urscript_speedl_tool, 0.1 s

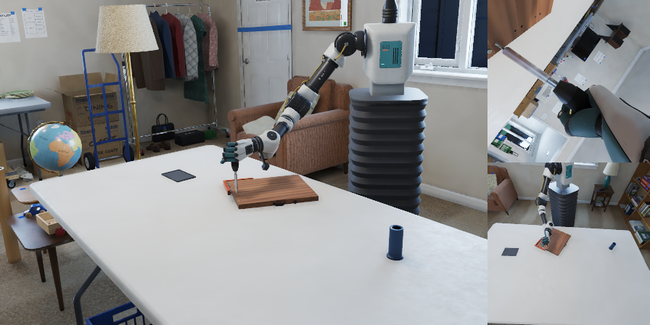R -120 523 1814, -99 7 14, -13 3 -99, 0, tips 35 64 102, 20 38 68, 6 37 67, -10 34 62, -23 33 58. Base. Camera 692, -1 29 96, 100 4 0

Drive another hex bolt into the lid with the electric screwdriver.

speedl(in_tool([0.000, 0.000, 0.000, 0.00, 0.00, 0.00]), a=5)
rq_move(255)
set_thumb([0.000, 0.000, 0.000])
set_index([0.000, 0.000, 0.000])
set_middle([0.000, 0.000, 0.000])
set_ring([0.000, 0.000, 0.000])
set_little([0.000, 0.000, 0.000])
set_base([0.000, 0.000, 0.00])
